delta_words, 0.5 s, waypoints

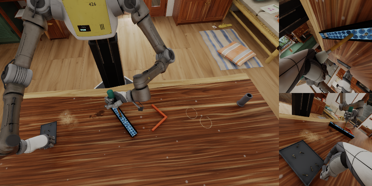R -542 834 222, -11 99 4, 86 8 51, 0, tips 18 40 123, 19 62 124, 7 47 80, -11 43 71. L -213 706 383, -81 5 -58, 51 -42 -75, 0, tips 22 -63 116, 21 -40 74, 6 -39 73, -10 -36 67. Base. Camera 869, -2 83 56, 100 2 0

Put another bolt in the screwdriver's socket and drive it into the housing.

R right 0t500500500i500500500m500500500r500500500 L right 6 up 13 near 5 tipaway 2 tipleft 1t501492495i501493487m500490490r500491492 B500500500
